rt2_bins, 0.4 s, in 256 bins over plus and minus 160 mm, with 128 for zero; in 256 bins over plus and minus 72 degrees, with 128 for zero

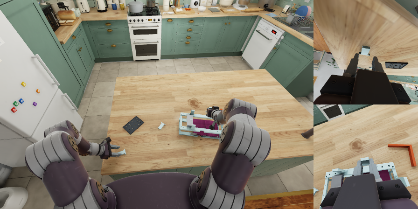R 572 -440 172, 75 -16 -65, -21 -98 0, 22. L 385 222 41, 17 -62 -76, 96 27 0, 42. Base. Camera 20 -7 934, 64 -6 -76, -9 -100 0

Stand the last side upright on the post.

0 128 129 128 128 127 128 201 125 127 122 128 128 128 158 128 128 128
